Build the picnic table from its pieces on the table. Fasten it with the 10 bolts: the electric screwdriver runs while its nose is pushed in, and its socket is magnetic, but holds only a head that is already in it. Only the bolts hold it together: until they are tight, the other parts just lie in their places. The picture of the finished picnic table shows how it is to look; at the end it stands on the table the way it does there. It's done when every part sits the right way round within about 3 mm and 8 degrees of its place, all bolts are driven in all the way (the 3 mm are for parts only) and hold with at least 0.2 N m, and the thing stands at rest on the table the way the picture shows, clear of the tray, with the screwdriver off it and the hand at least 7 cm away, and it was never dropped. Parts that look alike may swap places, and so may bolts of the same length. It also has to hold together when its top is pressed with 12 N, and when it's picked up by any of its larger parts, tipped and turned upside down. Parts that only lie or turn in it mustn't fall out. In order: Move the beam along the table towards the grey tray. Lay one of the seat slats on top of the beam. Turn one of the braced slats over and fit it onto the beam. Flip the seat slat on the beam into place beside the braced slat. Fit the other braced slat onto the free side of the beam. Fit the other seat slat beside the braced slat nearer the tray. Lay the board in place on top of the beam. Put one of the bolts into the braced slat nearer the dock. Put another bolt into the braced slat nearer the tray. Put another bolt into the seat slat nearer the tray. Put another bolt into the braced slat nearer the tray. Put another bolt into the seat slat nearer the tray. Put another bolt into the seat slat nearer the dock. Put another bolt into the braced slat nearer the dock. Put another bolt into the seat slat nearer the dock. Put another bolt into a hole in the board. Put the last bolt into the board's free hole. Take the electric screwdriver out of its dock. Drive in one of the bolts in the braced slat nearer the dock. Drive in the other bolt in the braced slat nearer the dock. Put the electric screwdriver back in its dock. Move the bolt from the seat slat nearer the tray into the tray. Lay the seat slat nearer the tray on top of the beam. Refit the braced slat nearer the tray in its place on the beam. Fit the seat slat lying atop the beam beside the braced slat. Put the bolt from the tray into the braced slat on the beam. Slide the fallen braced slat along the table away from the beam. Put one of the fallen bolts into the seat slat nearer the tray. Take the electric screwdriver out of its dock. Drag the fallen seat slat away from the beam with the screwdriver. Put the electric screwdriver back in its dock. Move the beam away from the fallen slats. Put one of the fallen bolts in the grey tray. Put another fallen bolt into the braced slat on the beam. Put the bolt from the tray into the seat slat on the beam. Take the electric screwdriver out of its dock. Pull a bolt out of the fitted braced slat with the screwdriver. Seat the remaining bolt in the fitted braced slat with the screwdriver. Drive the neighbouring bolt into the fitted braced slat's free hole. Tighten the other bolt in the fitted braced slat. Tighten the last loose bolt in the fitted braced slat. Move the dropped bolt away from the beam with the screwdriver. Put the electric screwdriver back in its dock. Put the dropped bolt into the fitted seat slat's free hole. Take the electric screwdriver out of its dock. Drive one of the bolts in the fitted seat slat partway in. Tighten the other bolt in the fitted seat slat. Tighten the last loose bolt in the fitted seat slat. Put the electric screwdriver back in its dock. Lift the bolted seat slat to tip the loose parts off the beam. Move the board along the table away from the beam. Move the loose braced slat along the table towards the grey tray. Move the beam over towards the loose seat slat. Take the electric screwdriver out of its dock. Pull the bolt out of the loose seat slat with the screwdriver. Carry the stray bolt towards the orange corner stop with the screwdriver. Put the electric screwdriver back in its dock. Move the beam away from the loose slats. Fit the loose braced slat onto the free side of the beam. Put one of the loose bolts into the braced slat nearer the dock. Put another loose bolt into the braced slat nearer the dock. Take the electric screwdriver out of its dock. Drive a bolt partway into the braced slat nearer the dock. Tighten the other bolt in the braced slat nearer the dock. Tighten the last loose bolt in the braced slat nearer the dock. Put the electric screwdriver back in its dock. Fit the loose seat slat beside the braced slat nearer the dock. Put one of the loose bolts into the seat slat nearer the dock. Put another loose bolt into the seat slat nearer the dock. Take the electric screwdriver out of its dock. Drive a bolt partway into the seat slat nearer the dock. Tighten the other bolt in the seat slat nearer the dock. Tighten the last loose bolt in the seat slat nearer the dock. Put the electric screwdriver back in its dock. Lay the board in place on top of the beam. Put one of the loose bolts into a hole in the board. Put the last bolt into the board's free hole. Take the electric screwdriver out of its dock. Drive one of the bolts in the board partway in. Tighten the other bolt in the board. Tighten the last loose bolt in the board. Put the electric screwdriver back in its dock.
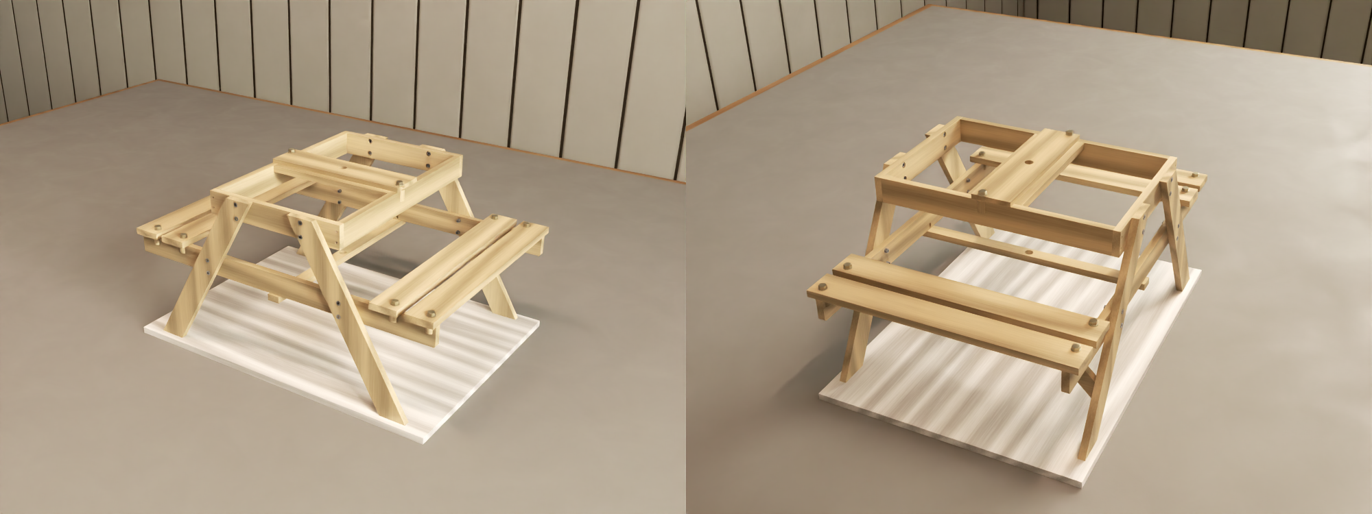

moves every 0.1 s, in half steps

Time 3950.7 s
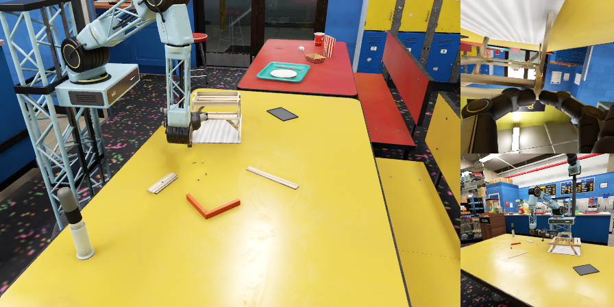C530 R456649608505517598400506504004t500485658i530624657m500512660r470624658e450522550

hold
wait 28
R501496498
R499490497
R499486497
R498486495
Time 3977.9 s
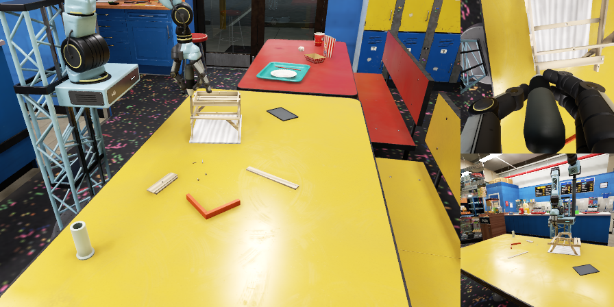C530 R455616608503600499597497478025t500478675i530518678m500526678r470595677e379458601

Rm500477491
hold
hold
Rt500523491
hold
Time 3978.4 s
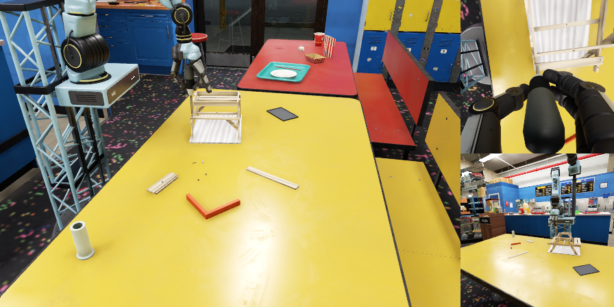C530 R455616608503600499597497478025t500478675i530517678m500526678r470595677e379458602

hold
Rt500523490
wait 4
R501498503
R501502503
R501506503
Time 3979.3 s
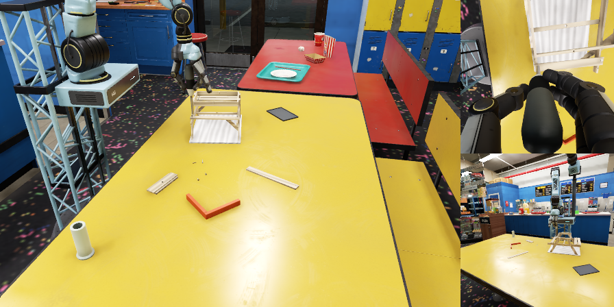C530 R455617609503600499597497478025t500478675i530517678m500526678r470595677e379459601

R500508500
R500506500
R499504497
hold
R500498496
